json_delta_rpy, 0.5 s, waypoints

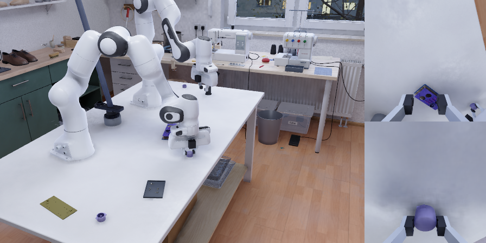R 577 -174 782, -1 -1 -100, 76 65 -1, 31. L 485 234 965, -1 0 -100, 87 -50 -1, 34. Camera 1158 -1452 1587, -40 82 -42, 90 42 -2

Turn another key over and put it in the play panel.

{"right": {"position": {"x": -0.2, "y": 0.0, "z": 7.3}, "grip": 0.25}, "left": {"position": {"x": 1.4, "y": -6.3, "z": 1.5}, "rotation": {"roll": -4.0, "pitch": 0.3, "yaw": 1.4}, "grip": 0.57}}
